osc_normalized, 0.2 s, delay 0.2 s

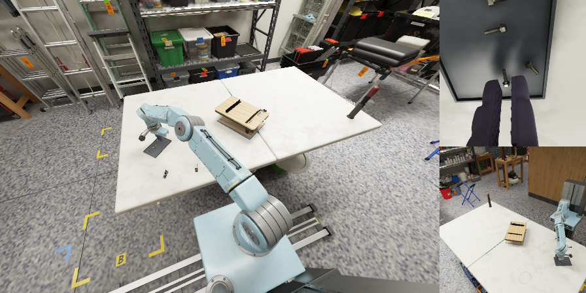R 705 306 28, 0 1 -100, 62 79 0, 10. Base. Camera 11 159 704, 59 -21 -78, -34 -94 0

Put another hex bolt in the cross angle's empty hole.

[0.000, -0.003, -0.019, -0.001, 0.001, -0.026, 0.71, 0.000, 0.000, 0.000]
